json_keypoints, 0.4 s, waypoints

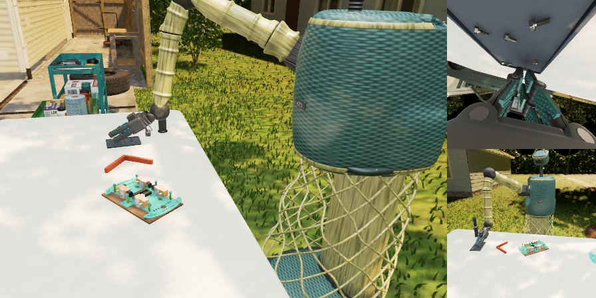R 787 -533 41, 85 -15 -50, 17 99 0, 6. Base. Camera 777 937 599, -29 -87 -40, -95 31 3
{"arm": {"points": [685.1, -515.1, 101.1, 785.2, -545.7, 41.0, 789.7, -519.8, 41.0]}, "base": [0.0, 0.0, 0.000]}

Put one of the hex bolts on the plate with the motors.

{"arm": {"points": [685.5, -492.0, 146.7, 781.7, -518.3, 79.2, 784.0, -498.1, 77.7]}}
